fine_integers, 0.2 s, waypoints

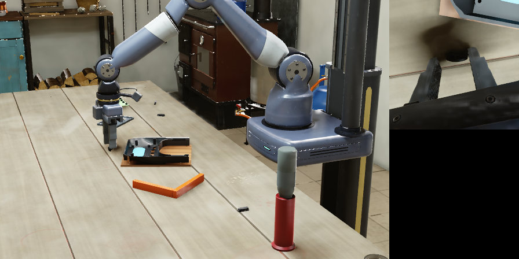R 598 -107 24, 2 1 -100, -11 99 1, 38. Base. Camera 966 1583 604, -34 -89 -30, -94 35 -1
59813,-10678,2405,-1648,31210,115,3751,0,0,0

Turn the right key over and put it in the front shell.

59755,-10376,2483,1134,31229,74,3751,0,0,0
